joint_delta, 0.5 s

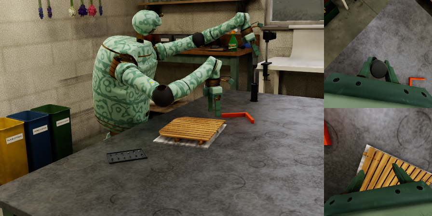R joints 84 39 -58 102 127 -140 -98, 552 -209 847, 3 0 -100, 46 -89 2, 79. L joints 120 33 -75 54 111 -112 64, 735 333 1046, 42 6 -91, 15 -99 0, 34. Torso joints 175. Base. Camera 737 -1828 1314, -25 93 -26, 97 25 -4

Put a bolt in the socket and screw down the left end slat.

R523324471359458491233500 L566605452717616410696490 B500500500
